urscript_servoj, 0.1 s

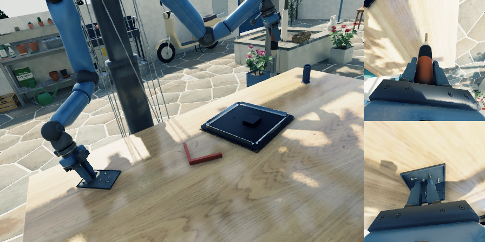R joints 37 -5 86 18 -79 -86, 380 -354 779, 21 22 -95, -72 70 0, 18. L joints 64 26 98 0 -106 0, 320 706 1063, 14 27 -95, -89 45 0, 39. Torso joints 776. Base. Camera 1183 -272 1342, -80 35 -49, 47 87 -16
servoj([0.6420, -0.0836, 1.5043, 0.3179, -1.3845, -1.4948]) # right
rq_move(207) # right
servoj([1.1147, 0.4566, 1.7044, 0.0043, -1.8523, -0.0049]) # left
rq_move(148) # left
set_torso([0.776])
set_base([0.000, 0.000, 0.0000])

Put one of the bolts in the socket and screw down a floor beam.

servoj([0.6423, -0.0824, 1.4989, 0.3187, -1.3810, -1.4963]) # right
rq_move(216) # right
servoj([1.1138, 0.4567, 1.7102, 0.0037, -1.8573, -0.0043]) # left
rq_move(175) # left
set_base([0.000, 0.000, 0.0002])
